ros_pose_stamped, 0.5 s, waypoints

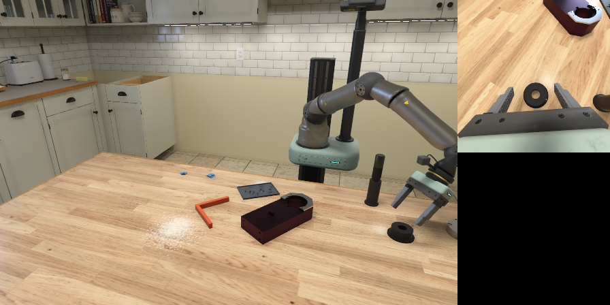R 615 329 85, 34 -51 -79, -83 -55 0, 84. Base. Camera 1518 95 608, -87 -32 -38, -34 94 -2
pose: {position: {x: 0.6151, y: 0.3287, z: 0.0854}, orientation: {x: 0.834, y: -0.447, z: 0.284, w: 0.153}}
gripper: {position: 0.0844}
base: {forward: 0.0000, left: 0.0000, turn_left: 0.000}

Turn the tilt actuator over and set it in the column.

pose: {position: {x: 0.6112, y: 0.3281, z: 0.0701}, orientation: {x: 0.866, y: -0.237, z: 0.425, w: 0.114}}
